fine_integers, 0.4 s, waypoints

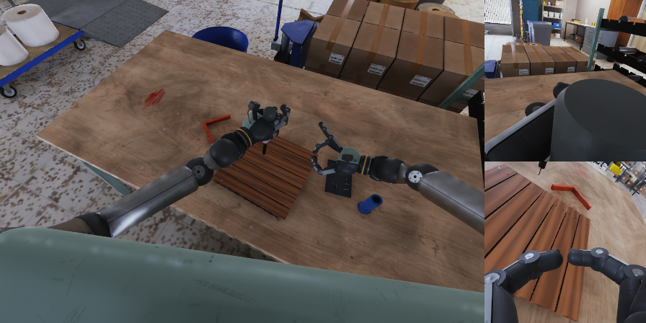R 557 -177 143, 33 90 -30, 83 -12 55, 4, tips 0 -12 129, 23 102 130, 0 10 130, -23 101 131. L 600 -52 303, 76 -65 4, -65 -76 4, 0, tips 0 -3 138, 23 31 54, 0 16 79, -23 34 49. Base. Camera 122 8 768, 51 7 -86, 14 -99 0
55723,-17687,14281,-13902,-18123,-15938,400,0,-1171,12905,2303,10179,12995,0,999,13043,-2303,10081,13086,60037,-5191,30278,17759,-6136,18116,0,0,-295,13760,2303,3134,5361,0,1620,7851,-2303,3422,4873,0,0,0

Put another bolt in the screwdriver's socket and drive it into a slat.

55146,-20149,12968,-9130,-25829,-14781,458,0,-1208,12906,2303,10325,12886,0,1026,13039,-2303,10323,12848,57006,2858,26533,17844,-6083,18081,0,0,-1831,12994,2303,-951,1965,100,-1131,1851,-2303,-1258,1879,13,-3,-1
